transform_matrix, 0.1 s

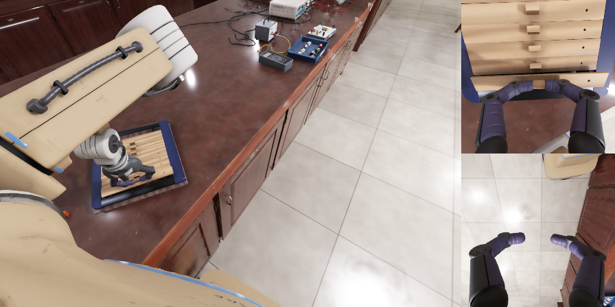R 414 -367 297, 0 0 -100, 17 99 0, 39, tips 0 -28 130, 0 27 131. L 256 451 39, 17 13 -98, 77 -64 4, 13, tips 0 16 129, 0 -13 130. Base. Head 28 50. Camera 91 36 586, 56 30 -77, 47 -88 0
right matrix: -0.986 0.168 0.001 0.414 0.168 0.986 0.003 -0.367 0.000 0.003 -1.000 0.297; gripper: 0.039; thumb: 0.000 -0.028 0.130; index: 0.000 0.027 0.131
left matrix: 0.622 0.765 0.166 0.256 0.755 -0.642 0.134 0.451 0.209 0.041 -0.977 0.039; gripper: 0.013; thumb: 0.000 0.016 0.129; index: 0.000 -0.013 0.130
base: 0.000 0.000 0.000
head: 0.489 0.874

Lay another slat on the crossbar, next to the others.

right matrix: -0.986 0.168 0.001 0.414 0.168 0.986 0.001 -0.367 -0.001 0.001 -1.000 0.297
left matrix: 0.622 0.765 0.166 0.256 0.755 -0.642 0.135 0.452 0.209 0.041 -0.977 0.037; gripper: 0.000; thumb: 0.000 0.012 0.128; index: 0.000 -0.006 0.126
